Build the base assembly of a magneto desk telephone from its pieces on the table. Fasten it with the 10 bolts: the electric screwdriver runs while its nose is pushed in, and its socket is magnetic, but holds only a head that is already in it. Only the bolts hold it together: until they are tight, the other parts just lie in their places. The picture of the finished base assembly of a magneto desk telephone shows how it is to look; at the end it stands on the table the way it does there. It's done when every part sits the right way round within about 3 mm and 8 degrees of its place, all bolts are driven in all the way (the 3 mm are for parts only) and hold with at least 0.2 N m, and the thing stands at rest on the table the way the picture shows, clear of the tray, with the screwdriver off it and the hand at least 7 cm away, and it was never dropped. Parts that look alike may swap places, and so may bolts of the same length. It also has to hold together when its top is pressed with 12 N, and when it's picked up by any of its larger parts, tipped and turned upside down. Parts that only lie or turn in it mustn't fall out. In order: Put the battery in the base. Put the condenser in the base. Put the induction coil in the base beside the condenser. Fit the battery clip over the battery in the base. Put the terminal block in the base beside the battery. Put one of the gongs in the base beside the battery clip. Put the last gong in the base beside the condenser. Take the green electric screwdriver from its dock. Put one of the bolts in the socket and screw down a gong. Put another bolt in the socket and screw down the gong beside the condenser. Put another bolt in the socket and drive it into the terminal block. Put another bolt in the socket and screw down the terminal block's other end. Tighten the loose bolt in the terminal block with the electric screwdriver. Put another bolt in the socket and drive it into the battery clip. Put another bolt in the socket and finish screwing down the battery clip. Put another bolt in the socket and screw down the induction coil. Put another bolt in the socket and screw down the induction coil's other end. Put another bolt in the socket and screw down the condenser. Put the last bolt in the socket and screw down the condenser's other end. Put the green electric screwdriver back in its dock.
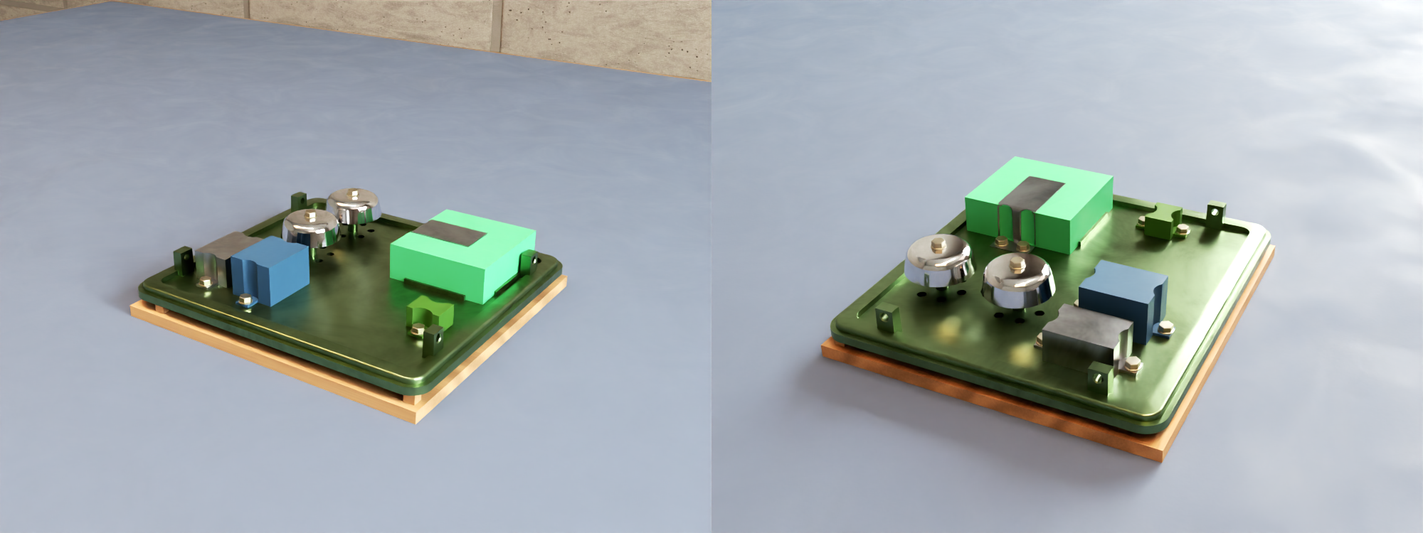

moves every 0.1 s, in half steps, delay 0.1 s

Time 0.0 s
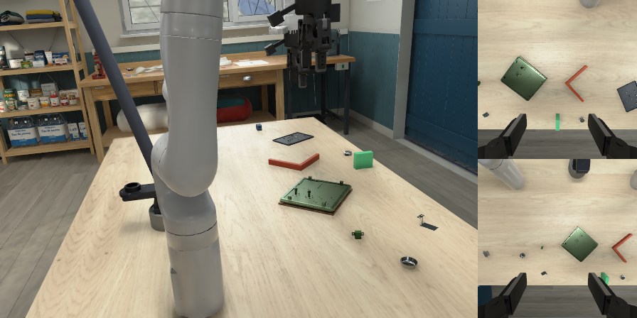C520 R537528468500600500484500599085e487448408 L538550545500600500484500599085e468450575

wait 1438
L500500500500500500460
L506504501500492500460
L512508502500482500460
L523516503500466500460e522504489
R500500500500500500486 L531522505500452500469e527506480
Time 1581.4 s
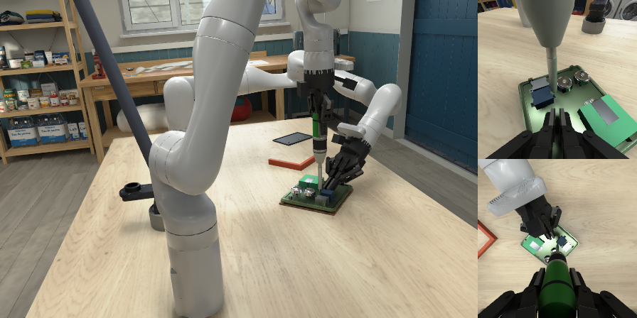C520 R545571497502600501516500401037e509459433 L554615504436564457444500583006e547543588

hold
hold
hold
hold
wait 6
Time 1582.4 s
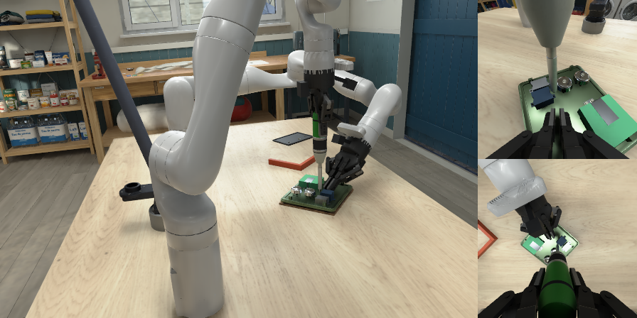C520 R545571497502600501516500401037e509459433 L554615504436564457444500583006e547543588

hold
hold
hold
hold
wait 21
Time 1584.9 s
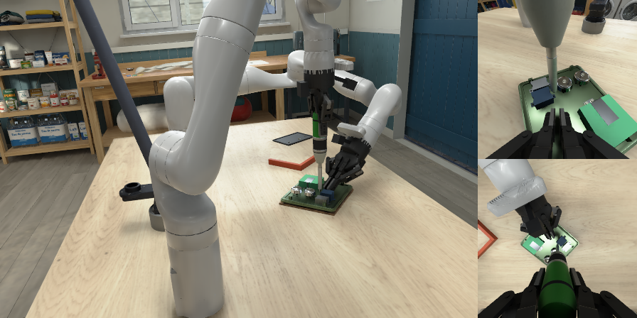C520 R545571497502600501516500401037e509459433 L554615504436564457444500583006e547543588

hold
hold
hold
hold
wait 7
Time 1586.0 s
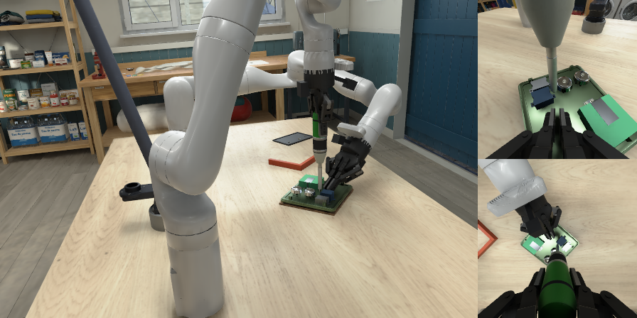C520 R545571497502600501516500401037e509459433 L554615504436564457444500583006e547543588

hold
hold
hold
hold
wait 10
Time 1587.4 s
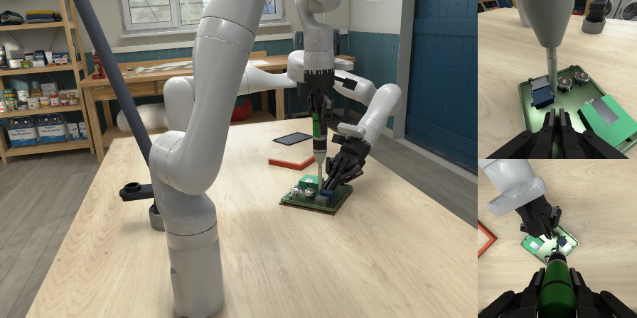C520 R545571497502600501516500401037e509459433 L554615504436564457444500583006e547543588

hold
hold
hold
hold
hold
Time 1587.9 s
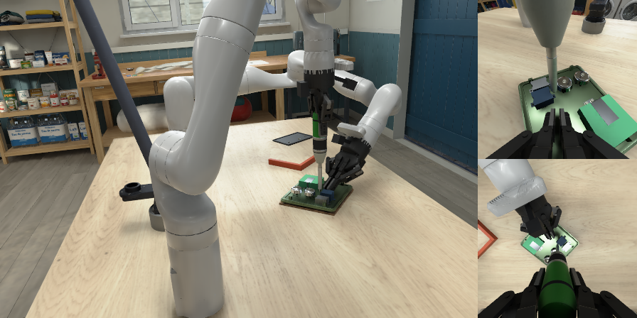C520 R545571497502600501516500401037e509459433 L554615504436564457444500583006e547543588

hold
hold
hold
hold
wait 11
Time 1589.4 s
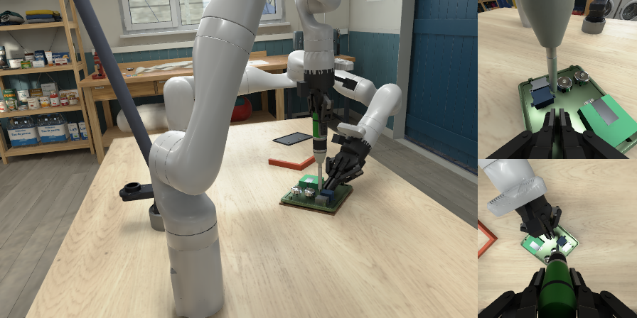C520 R545571497502600501516500401037e509459433 L554615504436564457444500583006e547543588

hold
hold
hold
hold
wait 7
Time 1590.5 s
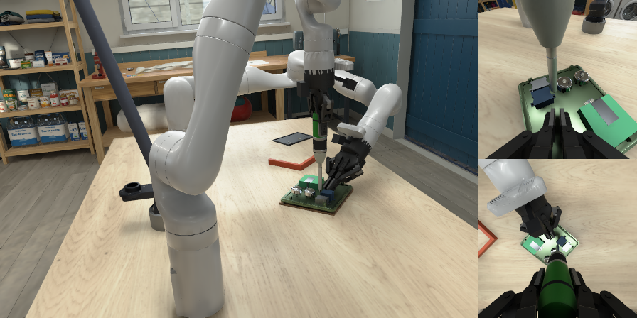C520 R545571497502600501516500401037e509459433 L554615504436564457444500583006e547543588

hold
hold
hold
hold
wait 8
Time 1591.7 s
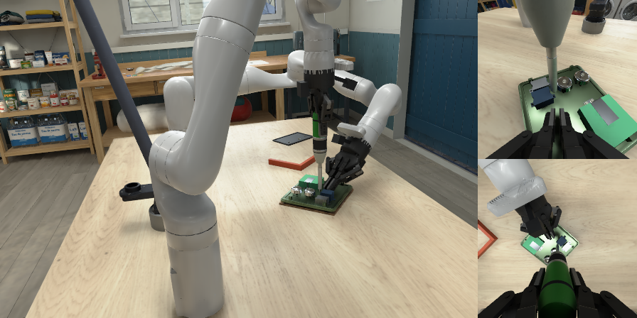C520 R545571497502600501516500401037e509459433 L554615504436564457444500583006e547543588

hold
hold
hold
hold
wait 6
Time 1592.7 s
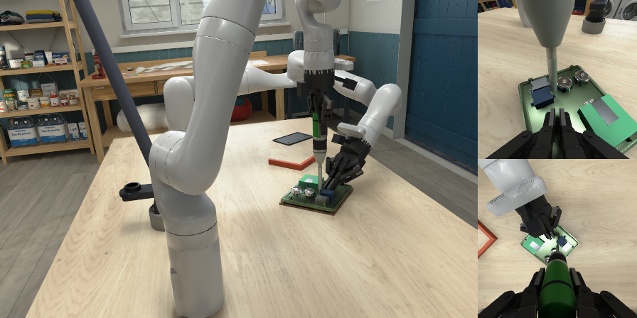C520 R545571497502600501516500401037e509459433 L554615504436564457444500583006e547543588

hold
hold
hold
hold
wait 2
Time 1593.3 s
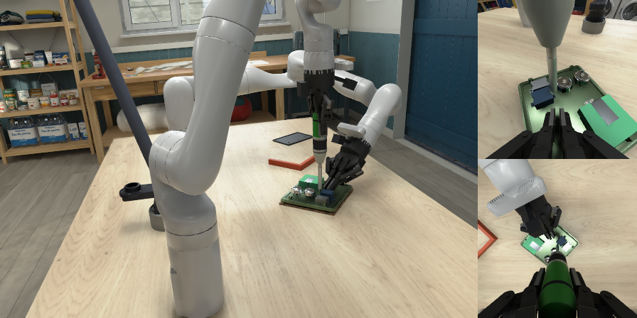C520 R545571497502600501516500401037e509459433 L554615504436564457444500583006e547543588

hold
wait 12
R501498498
hold
R501500498
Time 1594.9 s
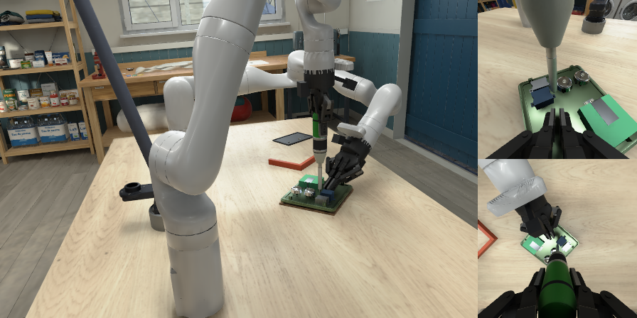C520 R546571497502600501516500401037e509459433 L554615504436564457444500583006e547543588

R500502500
R501504498
R501506498
R500508500
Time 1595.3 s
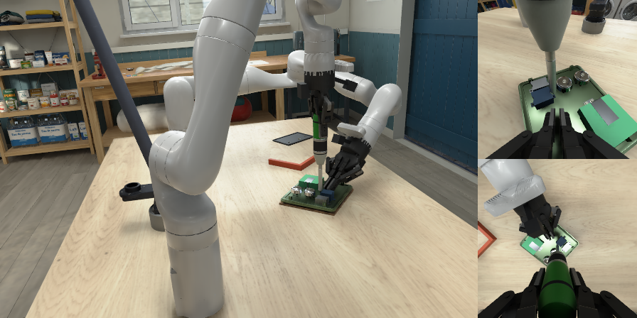C520 R546572496502600501516500401037e510459433 L554615504436564457444500583006e547543588

R500508500
R500508500
R500512500
R500514500
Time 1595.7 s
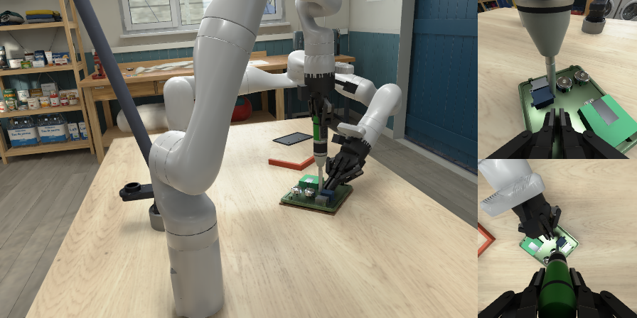C520 R546573496502600501516500401037e510460434 L554615504436564457444500583006e547543588

R498514499
hold
R500510496
hold
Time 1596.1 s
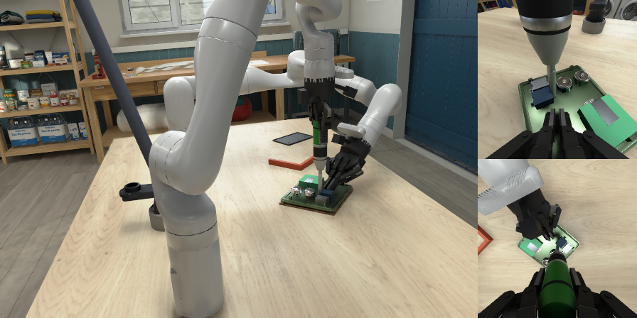C520 R546576496502600501516501401037e511460434 L554615504436564457444500583006e547543588

hold
R499498502
hold
hold
hold
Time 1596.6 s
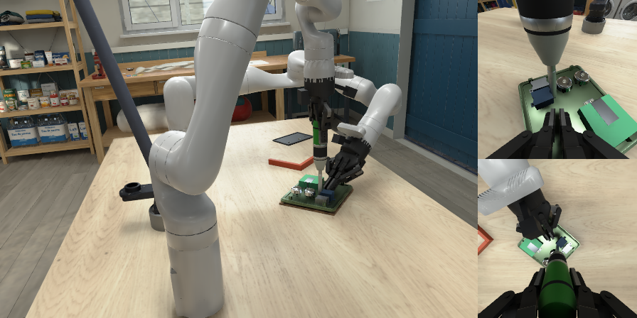C520 R546576496502600501516500401037e511460434 L554615504436564457444500583006e547543588

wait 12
R500498500
R500500500
R501500503
R500500504
R499500502
R498500499
R499500497
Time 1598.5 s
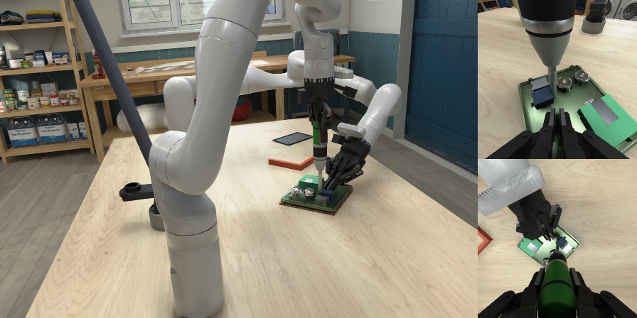C520 R545576497502600500516500401037e510460435 L554615504436564457444500583006e547543588

hold
hold
hold
hold
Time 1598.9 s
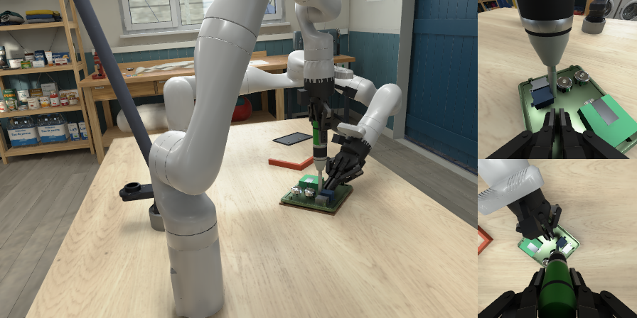C520 R545576496502600501516500401037e511460434 L554615504436564457444500583006e547543588

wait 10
R500502500
R500508500
R502510501
hold
R500506500
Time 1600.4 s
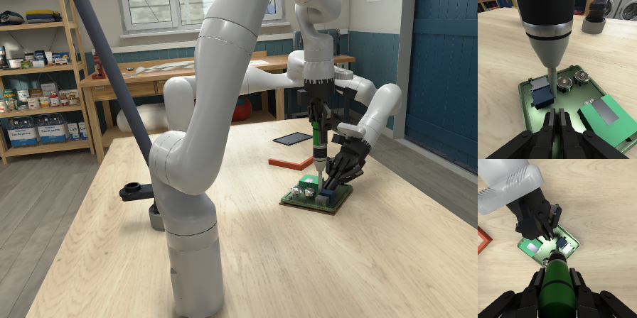C520 R546577497502600500516500401037e511460435 L554615504436564457444500583006e547543588

hold
hold
R500508500
hold
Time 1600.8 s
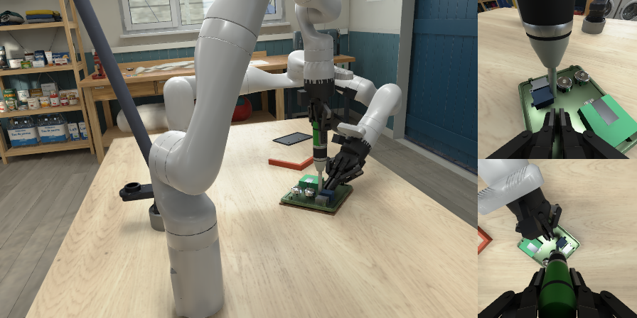C520 R546577497502600500516500401037e511460435 L554615504436564457444500583006e547543588

hold
hold
hold
R501508498
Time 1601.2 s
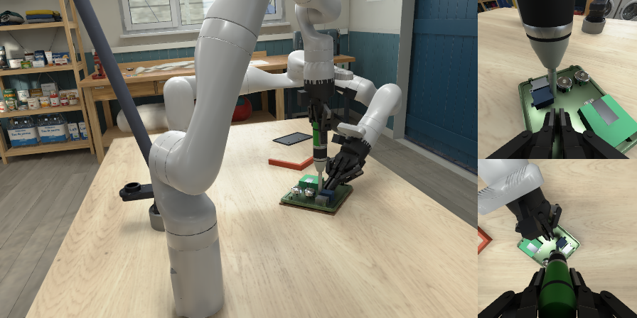C520 R546577497502600500516500401037e511460435 L554615504436564457444500583006e547543588

hold
hold
hold
hold
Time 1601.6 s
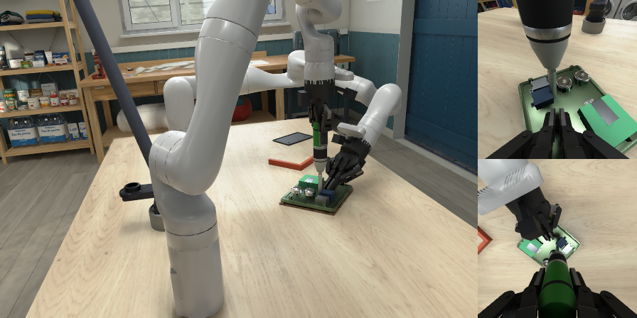C520 R546577496502600501516500401037e511461435 L554615504436564457444500583006e547543588

hold
R500508500
hold
hold
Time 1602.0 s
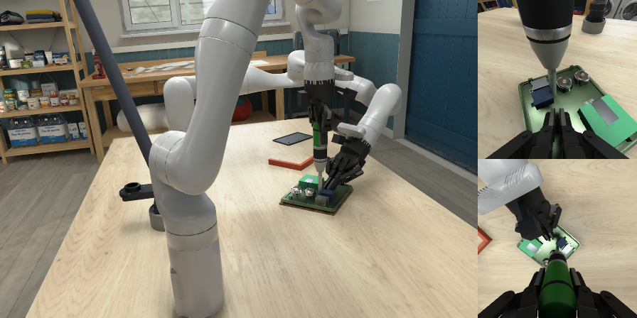C520 R546577496502600500516500401037e511461435 L554615504436564457444500583006e547543588

hold
hold
hold
hold
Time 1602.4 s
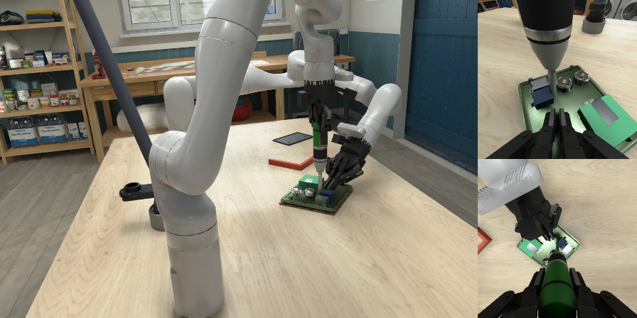C520 R546577496502600500516500401037e511461435 L554615504436564457444500583006e547543588

hold
hold
hold
hold
